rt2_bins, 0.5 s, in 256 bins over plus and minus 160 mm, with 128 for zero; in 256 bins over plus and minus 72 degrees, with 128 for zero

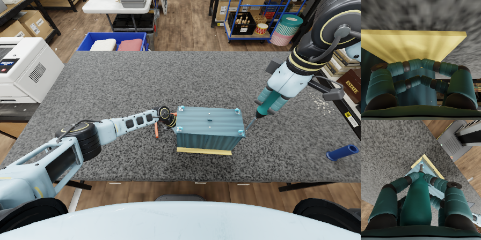R 373 -244 1138, 4 -2 -100, -70 71 -4, 6, tips 23 -10 128, 19 12 129, -19 5 127, -19 -8 128. L 464 -60 781, -4 -67 -74, 100 -6 0, 0, tips 19 7 108, 19 -5 107, -19 -6 108, -19 6 108. Base. Head 0 58. Camera 123 -2 1459, 53 0 -85, 0 -100 0

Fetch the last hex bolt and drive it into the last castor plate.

0 127 126 115 128 128 128 255 128 128 128 128 128 128 128 128 128 128 128 128 128 128 128 128 128 128 255 128 128 128 128 128 128 128 128 128 128 128 128 128 128 128 128 128
